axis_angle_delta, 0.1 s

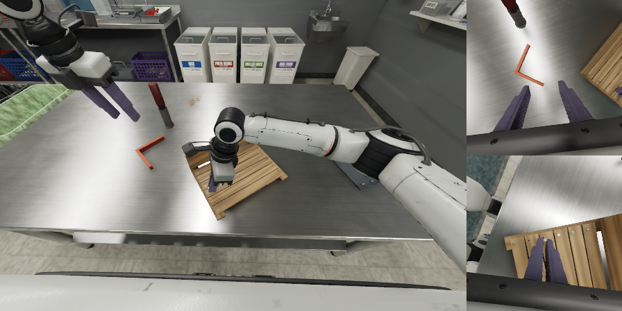R 389 79 64, -6 25 -97, 97 24 0, 6. L 514 329 255, 20 -4 -98, -17 -98 1, 56. Base. Head 2 51. Camera 146 2 531, 63 2 -78, 3 -100 0

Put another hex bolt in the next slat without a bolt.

right position: -0.1 0.0 -1.5; gripper: 0.0
base: 0.0 0.0 0.0
head: -0.1 0.0
